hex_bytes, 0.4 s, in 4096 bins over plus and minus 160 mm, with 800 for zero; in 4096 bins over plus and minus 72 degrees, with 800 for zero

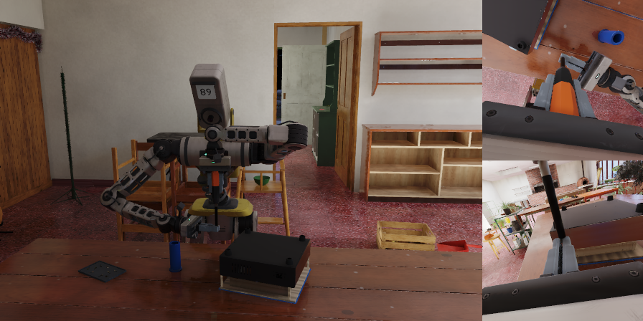R -100 572 1457, 96 0 -26, -26 0 -96, 3. L -96 417 1456, 0 100 -1, -100 0 8, 27. Base. Camera 702, 0 21 98, 100 1 0

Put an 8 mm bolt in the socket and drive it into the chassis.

7FC802801800800800F288047D37C5800800800EE6800800800
